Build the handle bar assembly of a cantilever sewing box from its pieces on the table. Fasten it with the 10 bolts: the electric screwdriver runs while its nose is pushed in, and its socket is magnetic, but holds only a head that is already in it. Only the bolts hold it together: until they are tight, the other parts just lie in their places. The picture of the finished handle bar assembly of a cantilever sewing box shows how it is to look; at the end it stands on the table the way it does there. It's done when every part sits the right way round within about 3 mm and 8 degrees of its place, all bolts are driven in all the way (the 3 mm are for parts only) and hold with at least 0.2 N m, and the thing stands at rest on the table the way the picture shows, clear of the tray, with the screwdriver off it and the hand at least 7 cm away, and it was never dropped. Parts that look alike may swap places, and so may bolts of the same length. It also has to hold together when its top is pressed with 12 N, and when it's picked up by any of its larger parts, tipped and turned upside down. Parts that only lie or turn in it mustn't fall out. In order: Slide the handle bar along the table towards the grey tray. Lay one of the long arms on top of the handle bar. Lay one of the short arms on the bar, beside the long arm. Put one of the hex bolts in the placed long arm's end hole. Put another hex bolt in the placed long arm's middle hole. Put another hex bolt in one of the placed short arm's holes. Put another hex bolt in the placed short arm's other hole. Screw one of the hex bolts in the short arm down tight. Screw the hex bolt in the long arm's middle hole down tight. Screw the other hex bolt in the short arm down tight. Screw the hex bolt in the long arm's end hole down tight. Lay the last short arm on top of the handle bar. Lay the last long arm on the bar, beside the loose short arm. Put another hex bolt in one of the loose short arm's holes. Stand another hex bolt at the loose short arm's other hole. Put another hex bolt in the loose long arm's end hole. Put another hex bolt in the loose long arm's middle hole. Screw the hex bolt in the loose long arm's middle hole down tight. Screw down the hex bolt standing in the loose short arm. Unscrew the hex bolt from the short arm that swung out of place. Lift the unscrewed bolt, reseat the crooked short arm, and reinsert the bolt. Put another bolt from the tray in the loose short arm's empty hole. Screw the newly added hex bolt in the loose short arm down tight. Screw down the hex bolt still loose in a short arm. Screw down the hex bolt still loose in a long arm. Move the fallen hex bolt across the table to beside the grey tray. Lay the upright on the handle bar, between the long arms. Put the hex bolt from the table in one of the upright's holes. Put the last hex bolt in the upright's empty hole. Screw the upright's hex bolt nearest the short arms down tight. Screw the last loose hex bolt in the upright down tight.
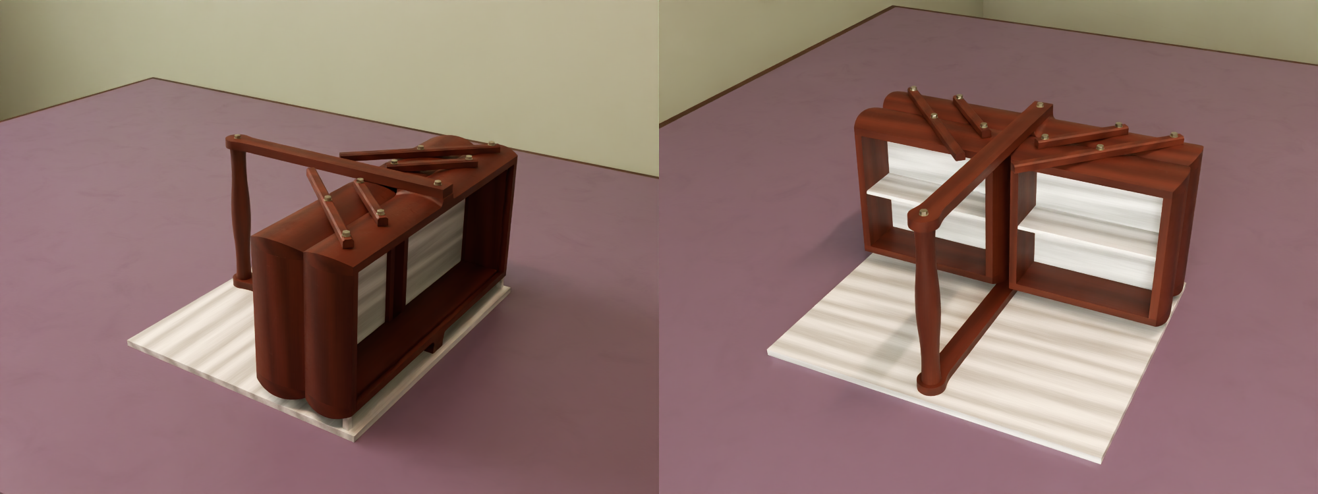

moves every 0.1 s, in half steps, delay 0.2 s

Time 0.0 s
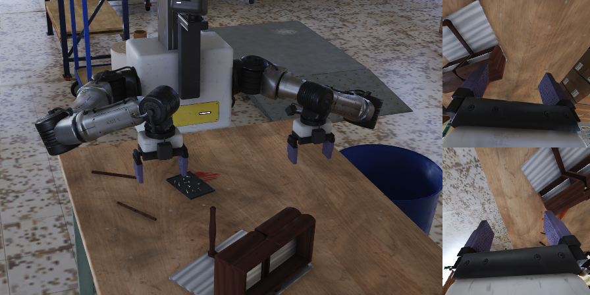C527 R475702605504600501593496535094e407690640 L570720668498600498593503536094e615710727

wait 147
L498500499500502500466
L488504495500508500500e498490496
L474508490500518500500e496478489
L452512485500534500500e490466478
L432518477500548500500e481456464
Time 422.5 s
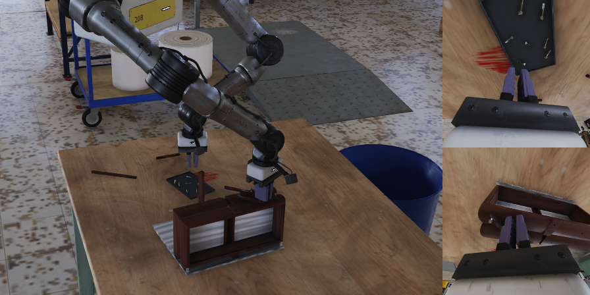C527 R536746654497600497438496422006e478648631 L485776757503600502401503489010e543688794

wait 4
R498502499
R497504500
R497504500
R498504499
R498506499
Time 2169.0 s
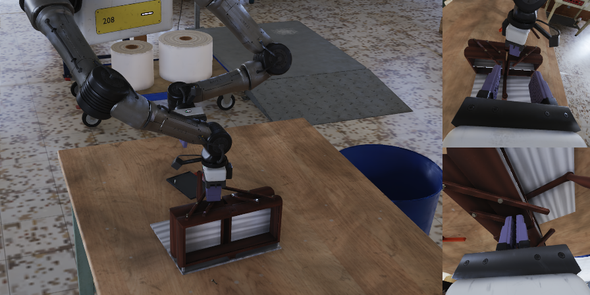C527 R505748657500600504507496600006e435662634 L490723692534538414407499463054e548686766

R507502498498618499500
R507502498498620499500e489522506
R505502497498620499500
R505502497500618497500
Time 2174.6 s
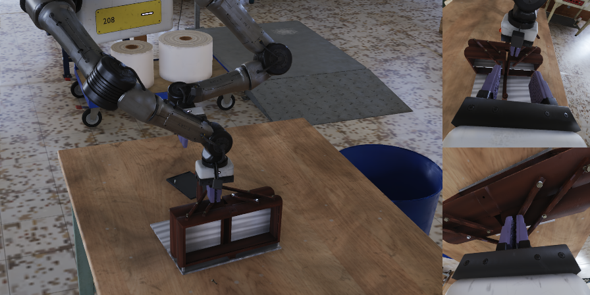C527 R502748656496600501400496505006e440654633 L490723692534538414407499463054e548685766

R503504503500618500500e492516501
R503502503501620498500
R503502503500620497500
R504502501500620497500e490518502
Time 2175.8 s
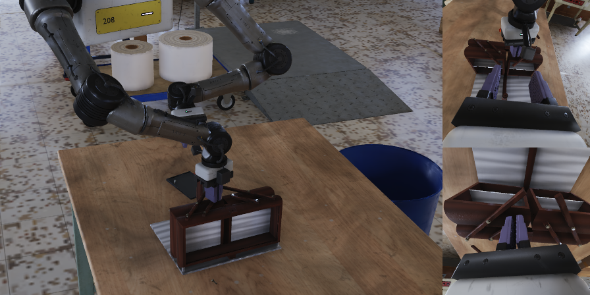C527 R506748655503600501592496539006e433666635 L490723692534538414407499463054e548686766

R504502498498620499500
R504502498498620499500
R503502497498618499500e487524512
R501502498500596497515
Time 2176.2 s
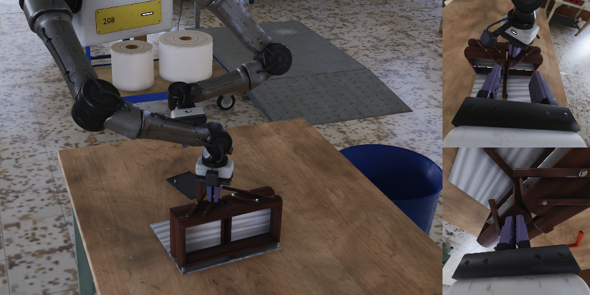C527 R505748654503600497588496452006e430672637 L490723692534538414407499463054e548686766

R501502498500510500504
R501500498500424500500e509482489
R501500498500386500500
R501500498500378500500
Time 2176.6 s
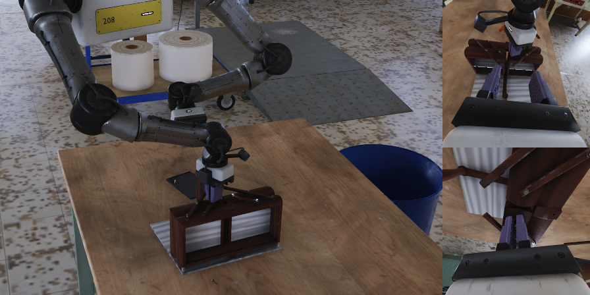C527 R505748654503600498587496450006e430672637 L490723692534538414407499463054e548686766

R500498500500380500500e515472489
R500500500501380498500
R500500497500380500500
R500500500500382500500e514474493
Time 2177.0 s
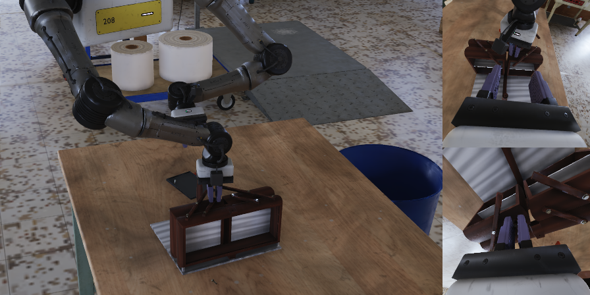C527 R506748655505600501592495538010e432667635 L490723692534538414407500463054e548686766

R500500500500382500500
R501498498500380500500
R500500500500380500500e514480496
R500500500500380500500
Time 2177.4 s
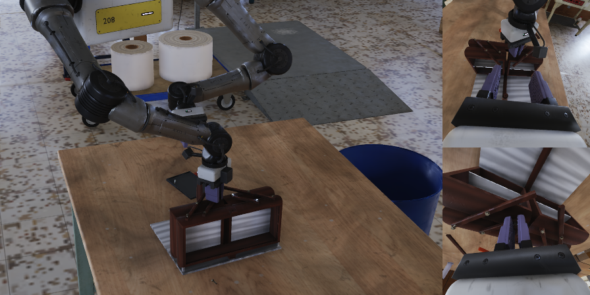C527 R505748657502600504517496598010e435662634 L490723692534538414407500463054e548686766

R498500499500380500500
R498500499500380500500e513480498
R500498500500382500500
R503498500500382500500
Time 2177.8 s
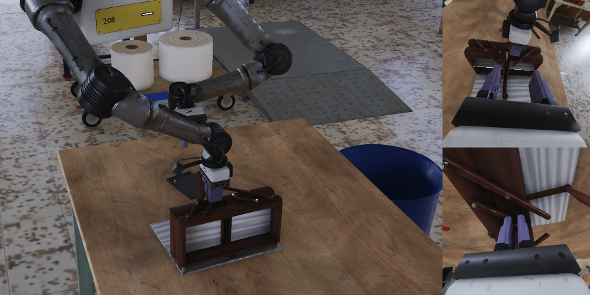C527 R504748657498600504434496575010e438658633 L490723692534538414407499463054e548686766

R500500500499380502500e513486501
R500500500500380500500
R500500500500380500500e510484501
R498500499500382500500
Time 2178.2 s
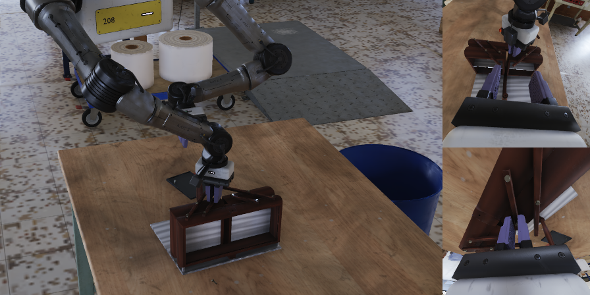C527 R502748656496600501400496495010e440655633 L490723692534538414407500463054e548686766

R500500500500382500500
R499500502500380500500e510488501
R499500502500380500500
R503500500500382500490
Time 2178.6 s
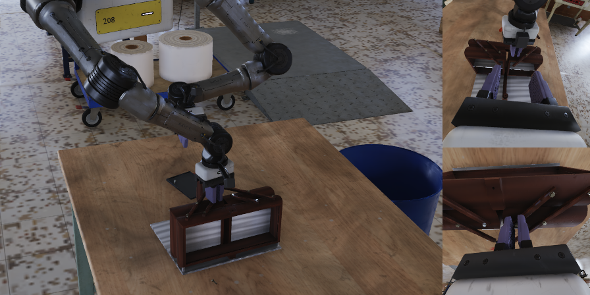C527 R502748654497600497442496419010e442652633 L490723692534538414407499463054e548686766

R500502500500382500500e509490502
R500502500500392500500
R500500500500434500500
hold
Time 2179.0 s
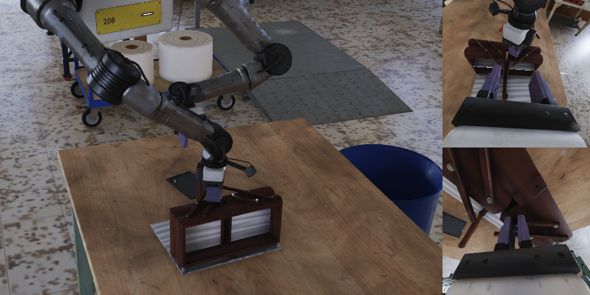C527 R503749653500600496518496402006e444650634 L490723692534538414407499463054e548686766

hold
hold
R500500500500500500500
hold
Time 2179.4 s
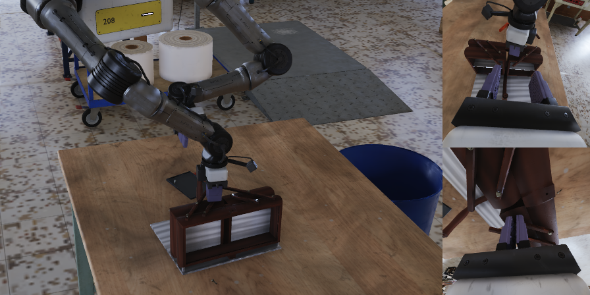C527 R503749653500600496522496403006e444650634 L490723692534538414407499463054e548686766

hold
hold
hold
hold
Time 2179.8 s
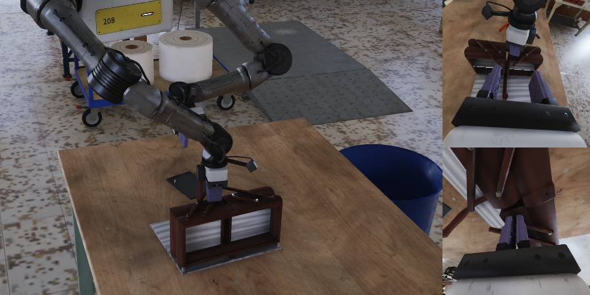C527 R503749653500600496522496403006e444650634 L490723692534538414407500463054e548686766

R500500500500506500500
R500500500500546500500
R500502500500590500500e497504500
R500502500500614500500
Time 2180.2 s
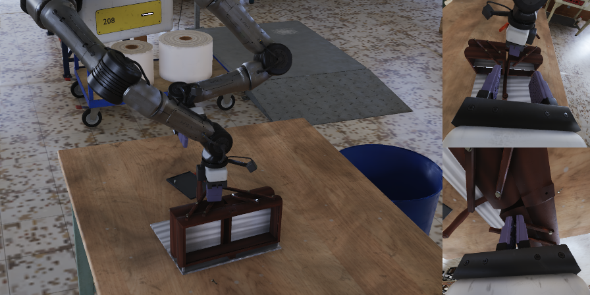C527 R503749654499600496498496400006e443651634 L490723692534538414407499463054e548686766

R502502501500618500500
R502502501500618500500e494510500
R502502501500618500500
R502502501500620500500
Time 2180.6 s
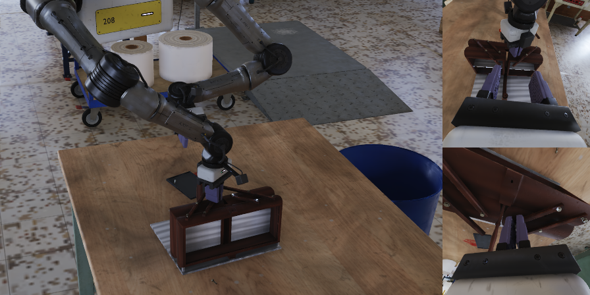C527 R502749655496600498429496430006e442652634 L490723692534538414407499463054e548686766

R502500501498620499500e492512501
R502500501498618499500
R503502500501618498500e492512501
R503500500501620498500
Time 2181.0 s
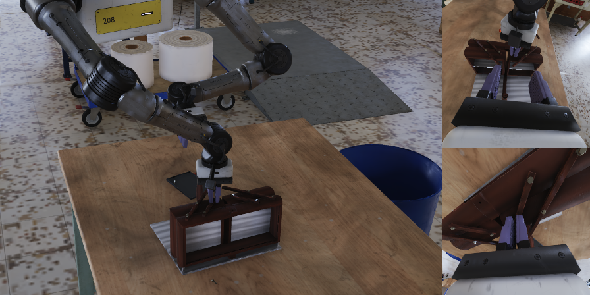C527 R502749656496600501401496511006e440655634 L490723692534538414407499463054e548685766

R504500501500620500500
R504500501500620500500e492516501
R504500501500618497500
R504500501500618497500
